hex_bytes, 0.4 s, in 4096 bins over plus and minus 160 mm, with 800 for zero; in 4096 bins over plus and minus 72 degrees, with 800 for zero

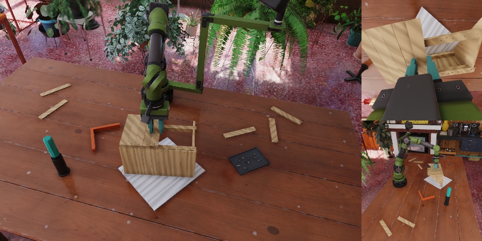R -74 696 668, 1 100 0, 100 -1 -5, 26. Camera 887, 2 70 72, 100 -2 0

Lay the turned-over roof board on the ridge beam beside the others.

7FF7E2824800800800C8D
